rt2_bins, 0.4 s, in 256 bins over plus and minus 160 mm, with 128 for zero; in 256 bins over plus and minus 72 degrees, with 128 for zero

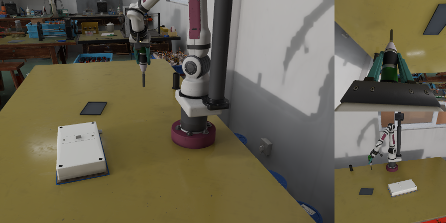R 142 -298 997, -15 -46 -87, 94 -33 1, 37. Camera 314 918 1303, -20 -89 -41, -97 22 0

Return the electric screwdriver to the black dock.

0 82 70 132 128 128 115 255
